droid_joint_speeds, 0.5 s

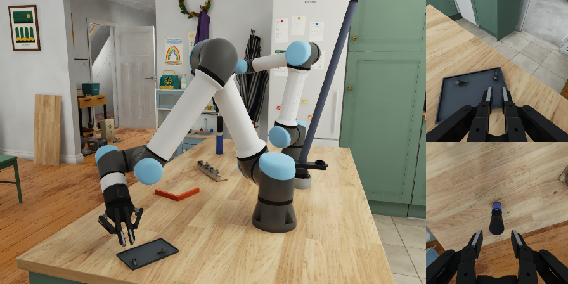R joints -21 -10 110 100 90 -1, 494 -443 275, 1 0 -100, 35 94 0, 50. L joints -36 26 117 134 137 -77, 432 744 52, -53 53 -66, 71 70 -1, 15. Camera -58 1540 522, 28 -94 -21, -96 -29 1

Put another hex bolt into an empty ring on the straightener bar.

[0.00, 0.00, 0.00, 0.00, 0.00, 0.00, 0.41, -0.04, -0.06, 0.03, 0.01, 0.01, -0.06, 0.82]
